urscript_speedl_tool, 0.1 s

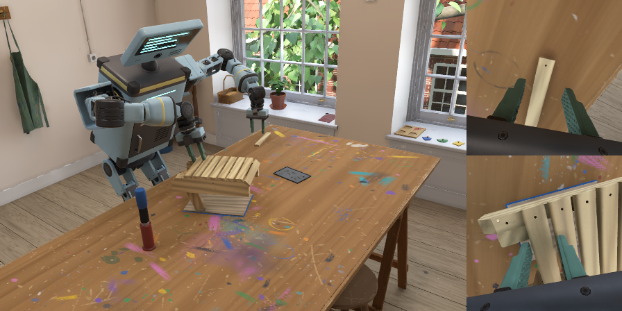R -181 687 1552, 24 97 -6, 94 -25 -25, 35. L 90 785 2100, 0 100 0, -91 0 41, 50. Base. Camera 868, -2 40 92, 100 6 0

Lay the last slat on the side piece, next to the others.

speedl(in_tool([0.005, 0.000, -0.020, 0.00, 0.00, 0.00]), a=5) # right
rq_move(174) # right
speedl(in_tool([0.000, 0.000, 0.000, 0.00, 0.00, 0.00]), a=5) # left
rq_move(139) # left
set_base([0.000, 0.000, 0.00])
